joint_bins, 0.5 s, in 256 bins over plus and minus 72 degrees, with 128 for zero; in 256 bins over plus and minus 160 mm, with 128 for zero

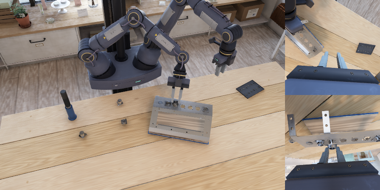R joints -81 76 -42 68 -14 57 91, 470 191 143, 60 -30 -74, 45 89 0, 24. L joints 1 17 -22 76 -13 80 0, 451 420 272, 0 0 -100, -35 94 0, 28. Torso joints 455. Base. Camera 1206 -183 1092, -64 17 -75, 26 96 -1

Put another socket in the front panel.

128 130 128 129 128 126 129 0 128 128 128 128 128 128 128 65 128 128 128 128
